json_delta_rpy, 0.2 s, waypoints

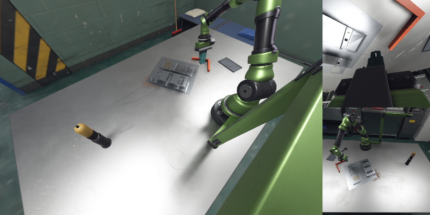R 334 -182 73, -32 9 -94, -32 -95 2, 5. Camera 31 455 531, 39 -35 -85, -66 -75 0

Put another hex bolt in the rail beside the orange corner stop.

{"arm": {"position": {"x": 12.6, "y": 39.0, "z": -6.3}, "rotation": {"roll": -2.4, "pitch": -7.1, "yaw": -15.6}, "grip": 0.00}}
